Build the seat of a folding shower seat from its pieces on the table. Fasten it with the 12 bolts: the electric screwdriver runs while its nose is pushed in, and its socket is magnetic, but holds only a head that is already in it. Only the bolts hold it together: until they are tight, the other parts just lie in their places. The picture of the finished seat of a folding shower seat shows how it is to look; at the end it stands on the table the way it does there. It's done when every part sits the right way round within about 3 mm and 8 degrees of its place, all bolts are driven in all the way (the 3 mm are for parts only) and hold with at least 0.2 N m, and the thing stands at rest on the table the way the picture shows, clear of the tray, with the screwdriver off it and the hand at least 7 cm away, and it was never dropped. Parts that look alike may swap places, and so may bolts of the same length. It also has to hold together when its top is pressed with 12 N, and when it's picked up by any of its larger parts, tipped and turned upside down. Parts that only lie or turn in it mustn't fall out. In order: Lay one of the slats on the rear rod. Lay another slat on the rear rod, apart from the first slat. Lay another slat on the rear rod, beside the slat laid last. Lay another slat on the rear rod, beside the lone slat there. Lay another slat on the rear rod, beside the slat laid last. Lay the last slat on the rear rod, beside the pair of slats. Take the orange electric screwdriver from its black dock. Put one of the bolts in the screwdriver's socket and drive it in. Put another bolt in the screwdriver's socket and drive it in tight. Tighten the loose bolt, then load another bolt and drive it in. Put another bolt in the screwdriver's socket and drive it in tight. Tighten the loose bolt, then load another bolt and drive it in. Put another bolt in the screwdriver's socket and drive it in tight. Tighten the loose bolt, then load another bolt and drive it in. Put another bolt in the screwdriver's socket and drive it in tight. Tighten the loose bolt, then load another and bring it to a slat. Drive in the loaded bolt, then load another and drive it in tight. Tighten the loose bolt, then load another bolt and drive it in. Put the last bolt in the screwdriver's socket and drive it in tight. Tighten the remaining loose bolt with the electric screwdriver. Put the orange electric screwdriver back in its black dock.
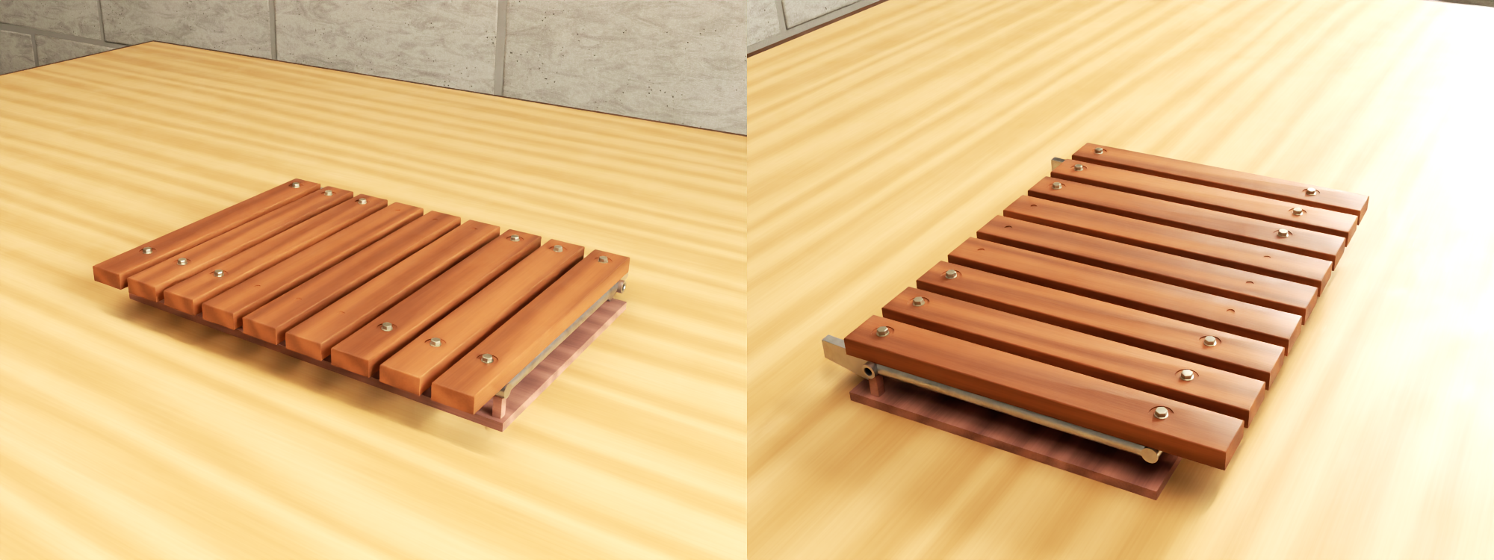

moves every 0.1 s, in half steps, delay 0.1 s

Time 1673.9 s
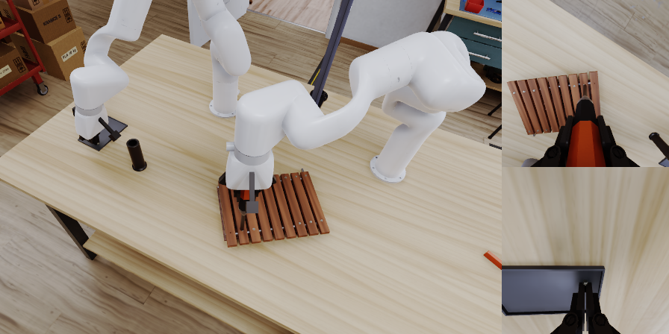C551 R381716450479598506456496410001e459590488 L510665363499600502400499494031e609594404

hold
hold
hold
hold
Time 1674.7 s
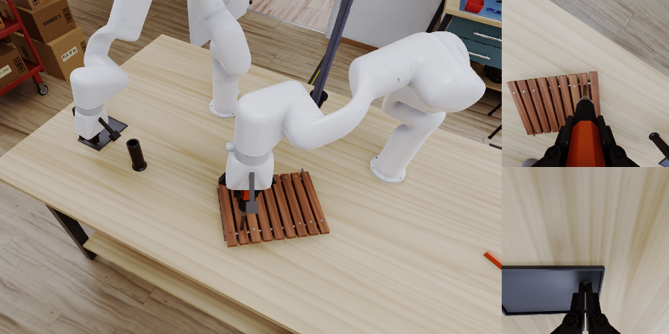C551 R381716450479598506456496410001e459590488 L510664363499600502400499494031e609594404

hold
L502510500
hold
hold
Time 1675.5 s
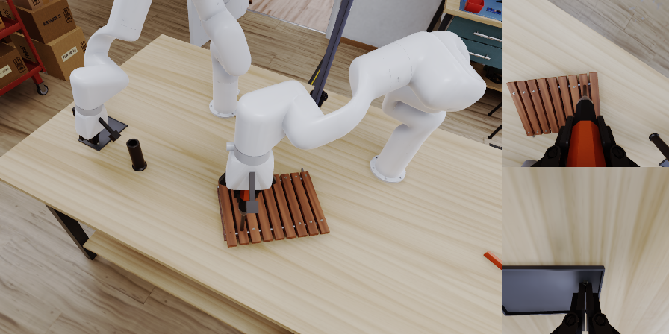C551 R381716450479598506456496410001e459590488 L510665364498600502400499494031e609594404

hold
L500506498
L500502500
L500496498
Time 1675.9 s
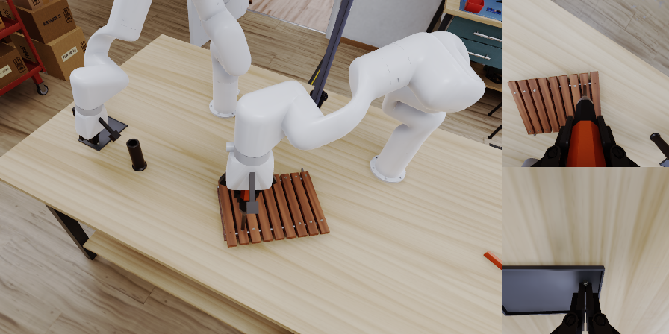C551 R381716450479598506456496410001e459590488 L511664364499600502400500494031e609594404

L500492498
L498488498
L498482498
L498478500
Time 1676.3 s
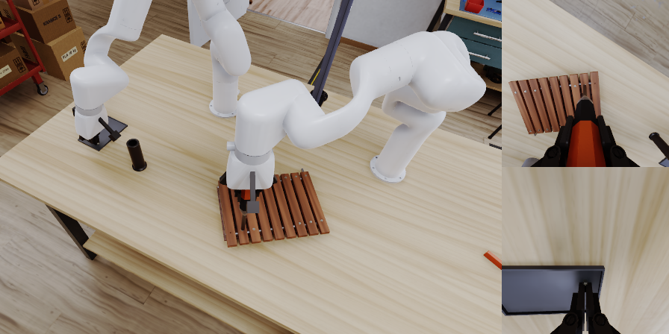C551 R381716450479598506456496410001e459590488 L511663363499600502400499494031e610594404

L500480500
L500484500
hold
L500494500
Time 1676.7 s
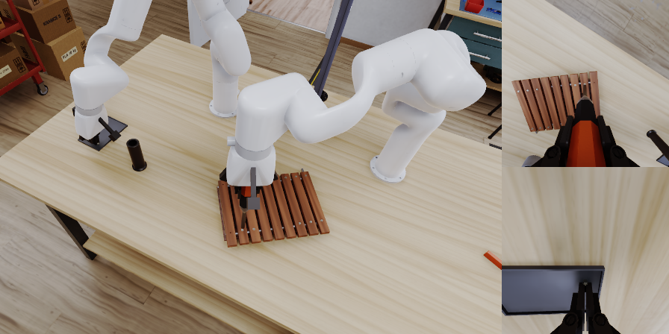C551 R381716450479598506456496410001e459590488 L511660363499600502400499494031e610594404

hold
hold
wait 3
L498492500
L498478502
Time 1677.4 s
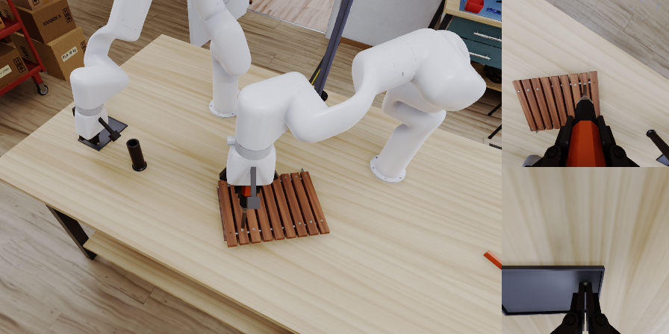C551 R381716450479598506456496410001e459590488 L511660363499600502400499494031e609594404

L498472502
L500486502500500498500
L500504500
hold
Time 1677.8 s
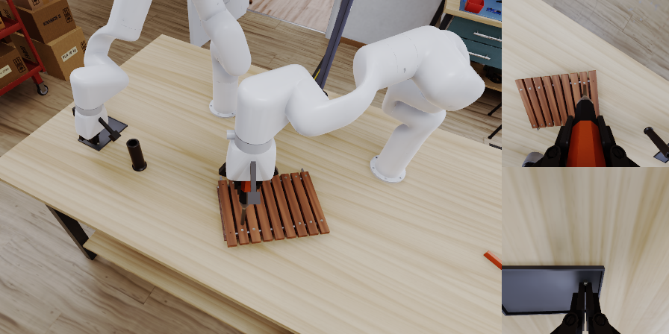C551 R381716450479598506456496410001e459590488 L510656363499600502400499494031e609594404

L500500498
hold
hold
hold
hold
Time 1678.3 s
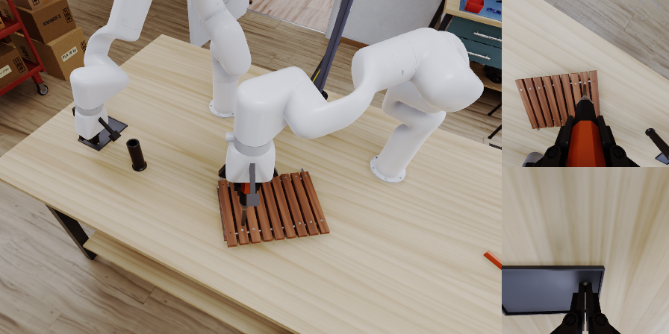C551 R381716450479598506456496410001e459590488 L510657363500600502400500494031e609594404

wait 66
L500502500
L500506500
L500508500
L500508500
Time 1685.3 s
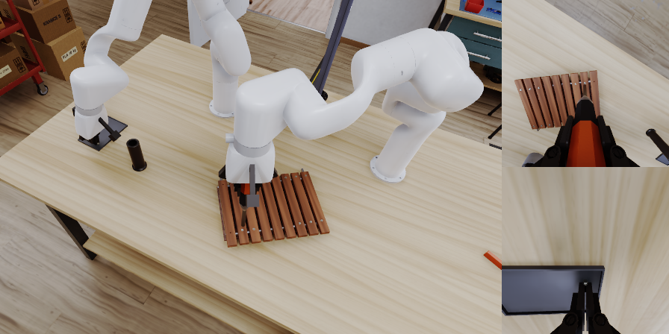C551 R381716450479598506456496410001e459590488 L510658363500600502400500494031e609594404

L500508500
L500508500
L500508500
L500508500
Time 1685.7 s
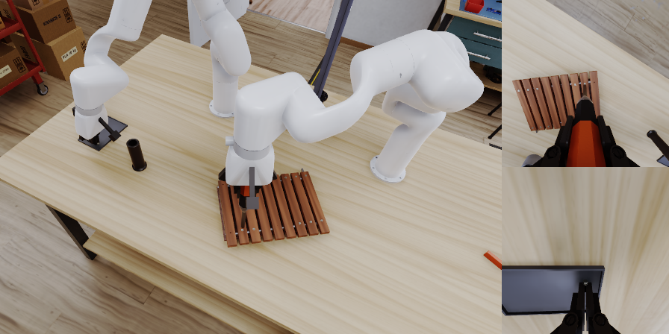C551 R381716450479598506456496410001e459590488 L510661363500600502400500494031e609594404

L500508500
L498506498
L500508500
L500508500
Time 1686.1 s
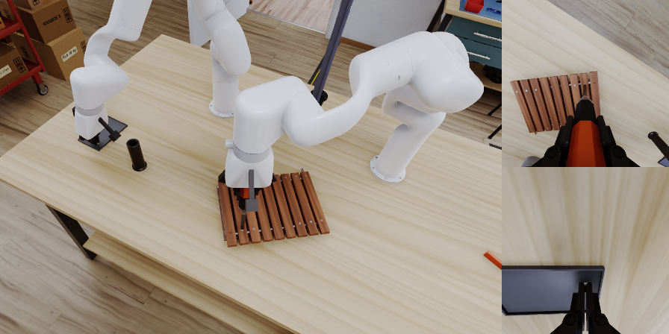C551 R381716450479598506456496410001e459590488 L510663363500600502400500494031e609594403

L500508500
L500506500
hold
L500500500
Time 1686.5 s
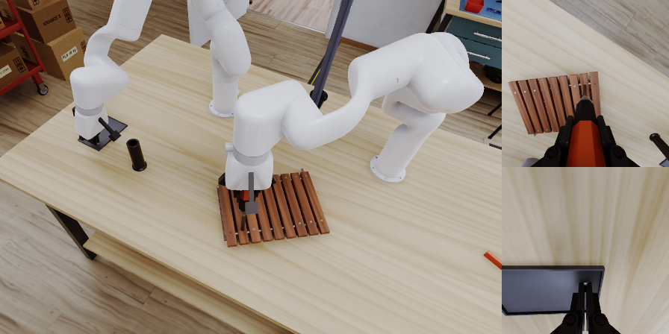C551 R381716450479598506456496410001e459590488 L510664363500600502400500494031e609594403

hold
hold
hold
hold
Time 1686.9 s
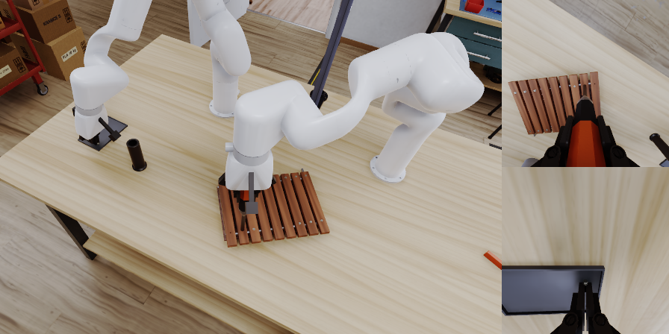C551 R381716450479598506456496410001e459590488 L510664363500600502400500494031e609594403

hold
hold
L500500500
hold
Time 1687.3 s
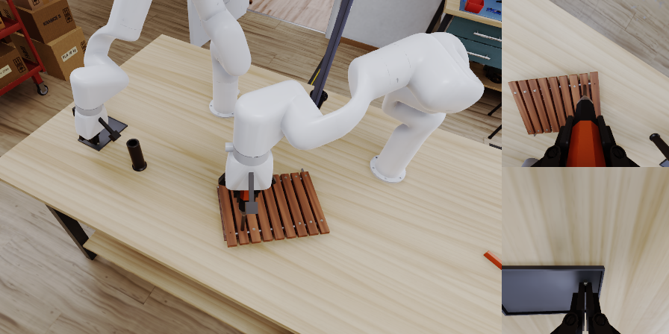C551 R381716450479598506456496410001e459590488 L510664363500600502400500494031e609594403

hold
hold
hold
hold
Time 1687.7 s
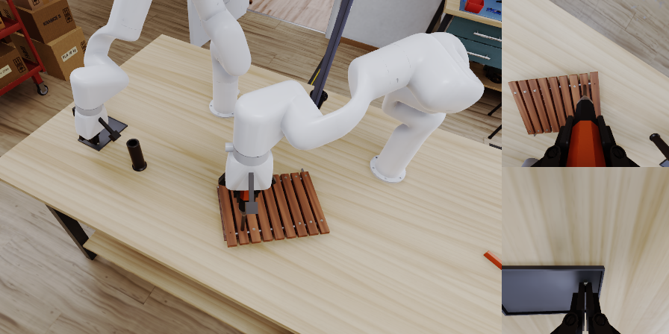C551 R381716450479598506456496410001e459590488 L510664363500600502400500494031e609594403

hold
hold
L498500500
L498506500
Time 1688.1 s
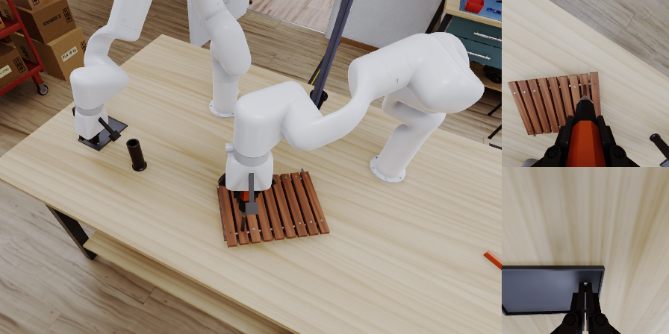C551 R381716450479598506456496410001e459590488 L510665363500600502400500494031e609594403

L500510500
L502514500
L502516500
hold
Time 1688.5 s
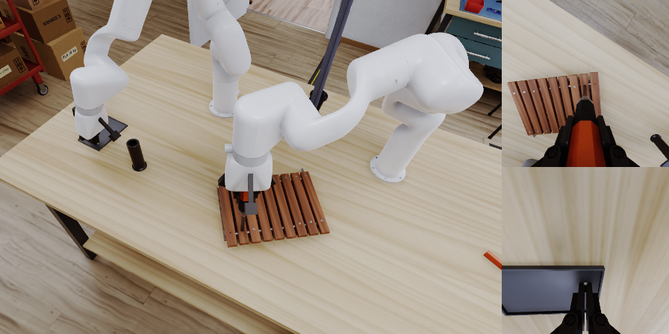C551 R381716450479598506456496410001e459590488 L510665363500600502400500494031e608595403

L500514500
L500514500
hold
L502514500
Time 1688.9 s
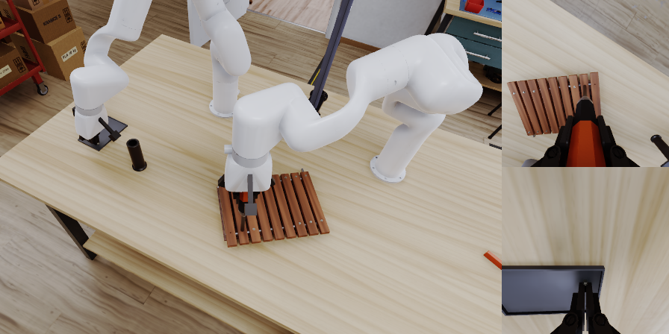C551 R381716450479598506456496410001e459590488 L510666363500600502400500494031e608595403

hold
L502514500
L500514500
hold
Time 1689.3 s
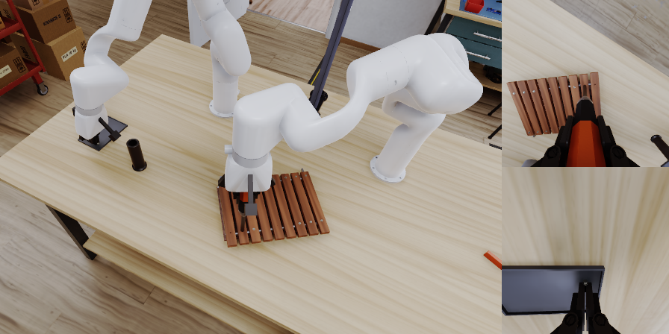C551 R381716450479598506456496410001e459590488 L510666363500600502400500494031e608595403

L502516500
L502514500500500502500
L502514500
hold
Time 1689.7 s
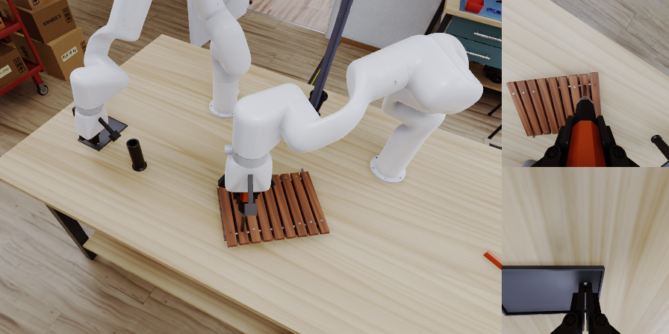C551 R381716450479598506456496410001e459590488 L510666363500600502400500494031e608595403

L500516500
hold
hold
hold
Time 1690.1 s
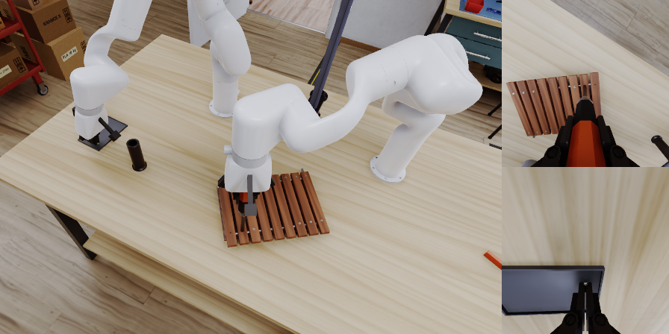C551 R381716450479598506456496410001e459590488 L510666363500600502400500494031e608595403

hold
hold
hold
L502516500
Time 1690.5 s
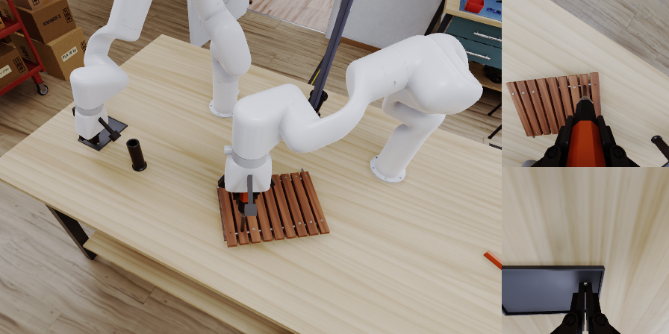C551 R381716450479598506456496410001e459590488 L510667363500600502400500494031e608595403

hold
hold
hold
hold
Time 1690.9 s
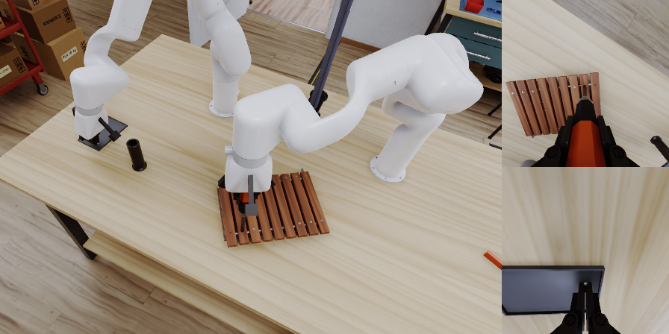C551 R381716450479598506456496410001e459590488 L510667363500600502400500493031e608595403

hold
hold
hold
hold
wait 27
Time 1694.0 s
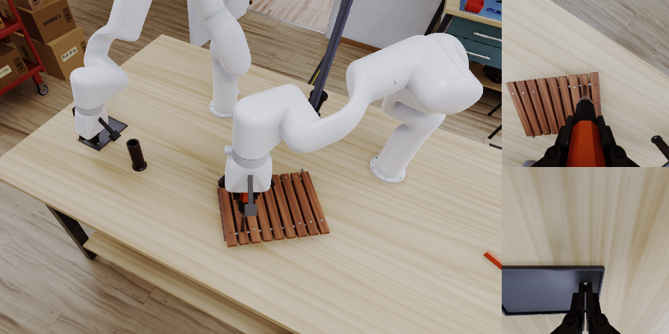C551 R381716450479598506456496410001e459590488 L510667363500600502400500494031e608595403

hold
hold
hold
hold
hold
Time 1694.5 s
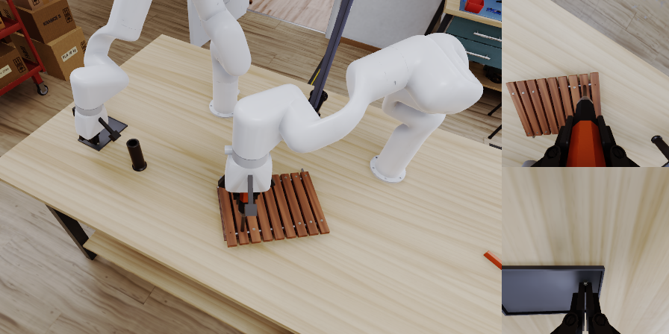C551 R381716450479598506456496410001e459590488 L510667363500600502400500494031e608595403

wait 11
R500488500 L500506500
R502466500 L500492500
R510454502496500497500 L499480504
R529460507494500489500 L496474512
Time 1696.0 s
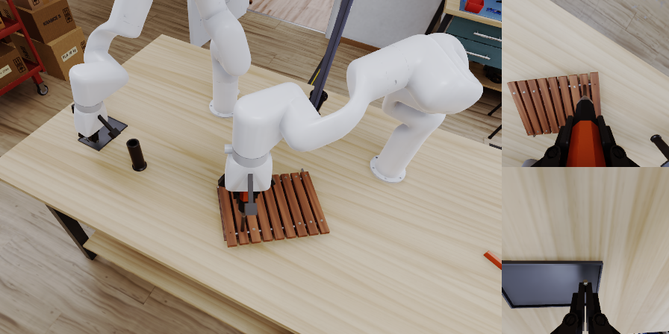C551 R382710450480598505456496411001e463587491 L510665363500600502400500494031e609594403

R557476513487502480500 L489464531
R585484516481504470500 L484470558500502500500
R604492523476504464500 L480476584500504500500
R613496527474504459500 L476474597498504500500
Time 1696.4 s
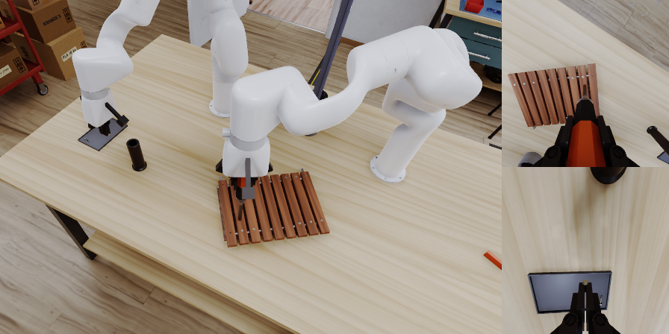C551 R395707453495600496453494412001e469584495 L508660372499600502400499495031e609593406

R615496527473504457500 L473470601498504500500
R614496523472504459500 L471470603500504500500
R615494517473504457500 L468474606500504500500
R613494504473504457500 L466474606500504500500
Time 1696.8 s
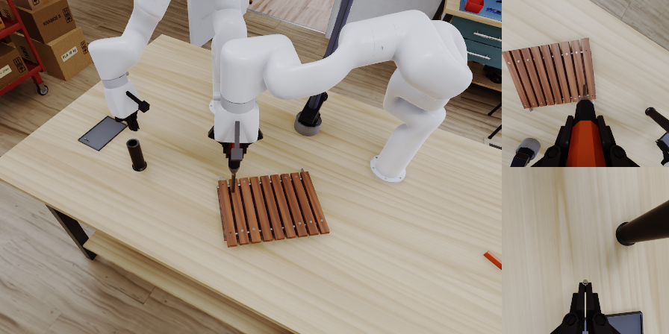C551 R421706459526593475448492415001e482580501 L501654396499600501400499498031e606592413

R609494492475504457500 L467474604500504500500
R610494484475504457500 L469474600500504500500
R609492475475502457500 L470476607500506500500
R607490467475502457500 L471478603
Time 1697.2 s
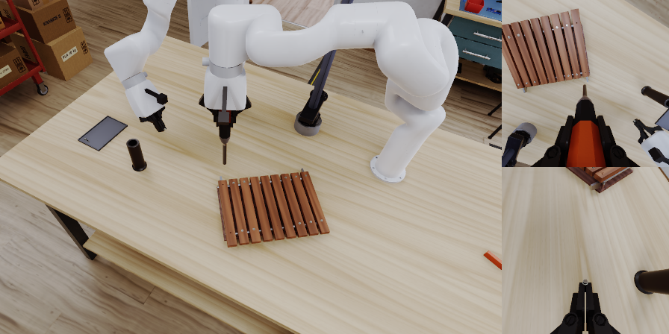C551 R444704456551576459443493418001e484580502 L494649417500600501400500501031e600594417

R608490459475502455500 L473478593500504502500
R605492454475502455500 L480486572
R605492452477502458500 L489498545
R607492453477502458500 L496514524
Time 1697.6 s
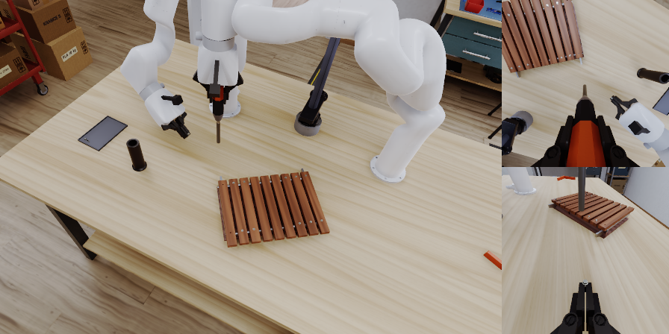C551 R466702447570549447441497419001e476582499 L489646433499600501400499503031e595597422

R597492455478502462500 L499518506
R581496461484502471500 L500510498
R558498467490502484500
R547500471
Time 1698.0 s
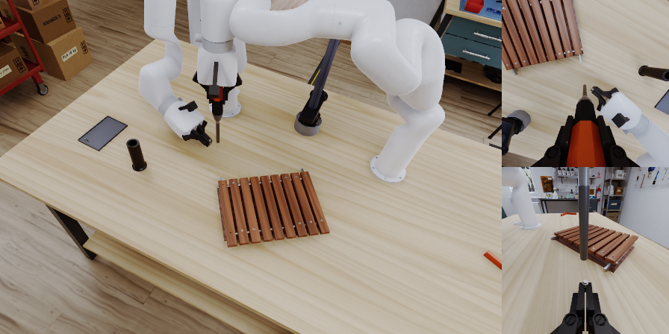C551 R482701440576529442440500420001e469584496 L489649434499600501400499503031e595597422

R528502480
hold
R502500498
hold
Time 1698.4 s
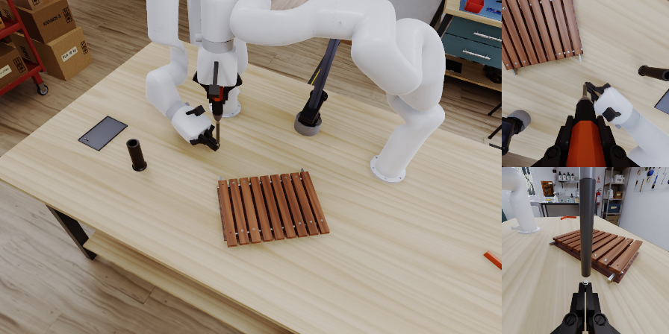C551 R487702436577527442440500420001e468584494 L489649434499600501400499503031e595597422

hold
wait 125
L500500500
L500502500
L500506500
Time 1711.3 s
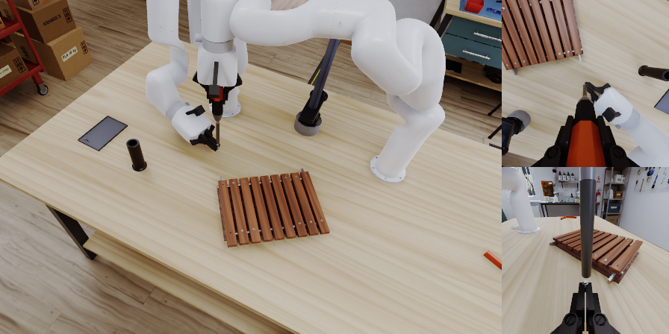C551 R487702436577527442440500420001e469584494 L489649434499600501400499503031e595597422

L500508500
L502508502
L502508502
L500506502
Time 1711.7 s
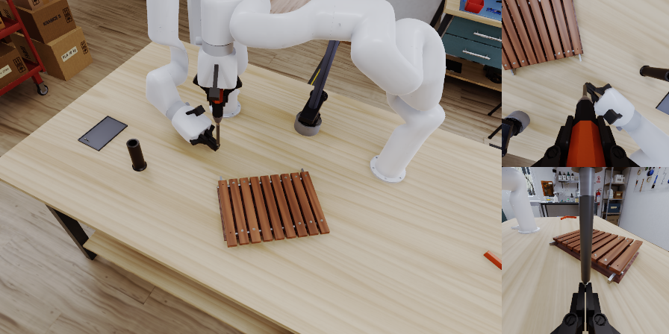C551 R487702436577527442440500420001e469584494 L489652434499600501400499503031e595597422

hold
hold
R500498500
hold
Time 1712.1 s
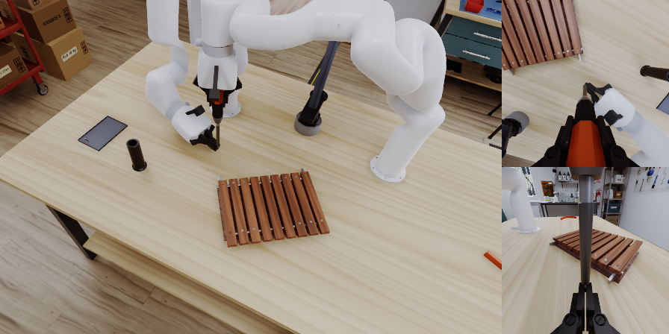C551 R487702436577527442440500420001e469584494 L489652434499600501400499503031e595597421

L500498500
hold
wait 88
R500500500500500500514
R500502500500500500507
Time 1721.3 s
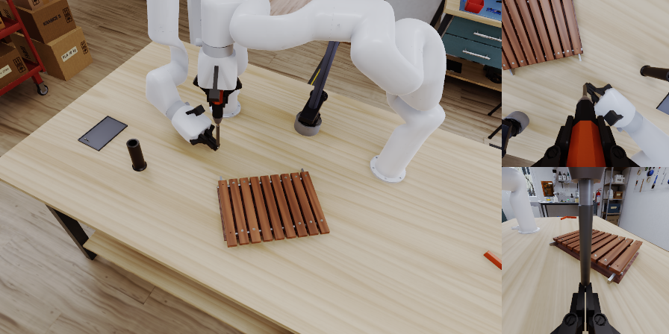C551 R487701436577527442440500420001e469584494 L489652434499600501400499503031e595597421

hold
hold
hold
hold
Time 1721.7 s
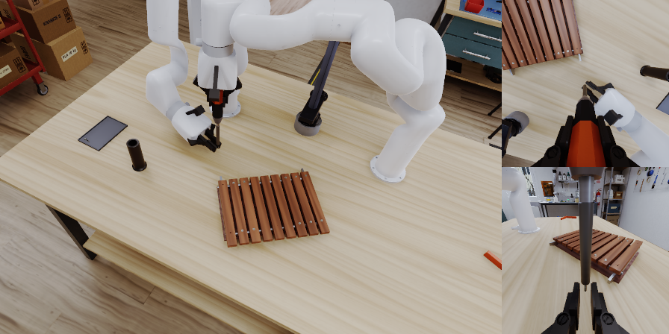C551 R487702436577527442440500420013e468584494 L489652434499600501400499503031e595597421

hold
R490496509
R472490520
R451488526511506498500 L500492500
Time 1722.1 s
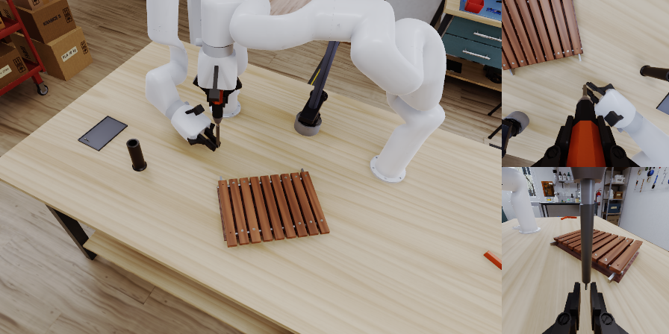C551 R486701437577527442440500420013e469584494 L489652434499600501400499503031e595597421

R437492526526512492503 L500482498
R423496522545520487500 L502480488
R410502516564528482500 L505486472
R403504510574536480500 L509496445500498498500
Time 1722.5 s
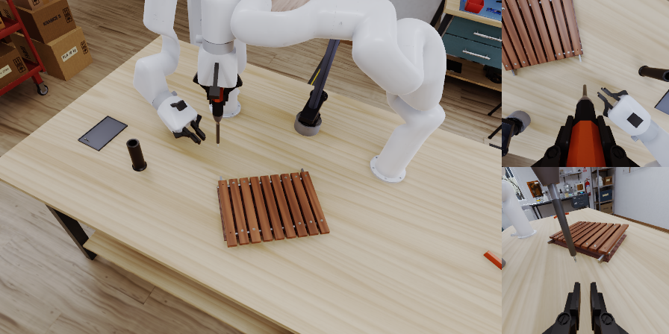C551 R469700443571539442430529434016e474582499 L490649432499600501400499503031e596596421

R401504508574540480494 L513498423
R399502508574546480500 L516500403500496500500
R401502510570550481494 L517500399
R403502508567552485504 L518502400500496500500
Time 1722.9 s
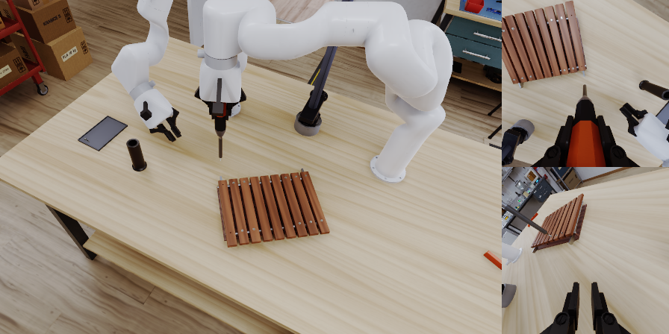C551 R448700445560560447424562484009e477581500 L493650413499600501400499501031e600595416

R401504510565558484500 L517500395
R401504510561562486500 L517500393500496500500
R401506512559566489500 L517506393
R395502507556568491500 L518506391498496500500
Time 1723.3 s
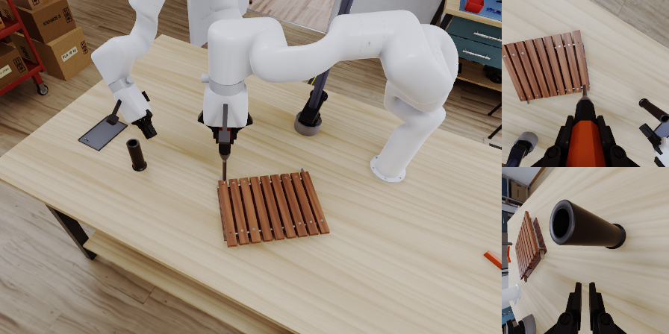C551 R427701446545577455437563545010e475582499 L497651391500600501400500499031e602595411

R397502509552572492500 L517502393
R397502511547576496500 L517500399500496500500
R399502510545578499503 L516502401
R401502510540580501503 L511506419500498500500
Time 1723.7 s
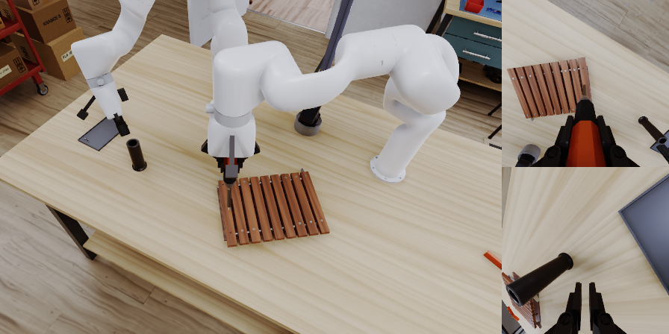C551 R408701448529589463470545584010e472583498 L500651372499600501400500496031e602597406

R399502512536582504503e475510492 L507512442
R400502516531582507495 L501520472
R403500512527582508500 L500526488
R417506509521570508500 L500524498500498500500
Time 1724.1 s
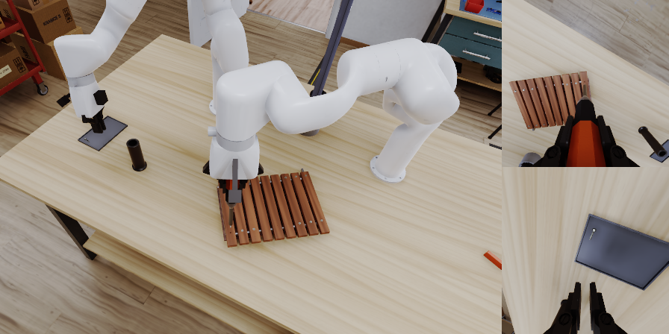C551 R387701450508597476524522595007e466585495 L502654362499600501400499496031e601601402

R440522508515550507500 L502512502
R469538503510526504500
R488540498506510503500 L500496500
R500532500
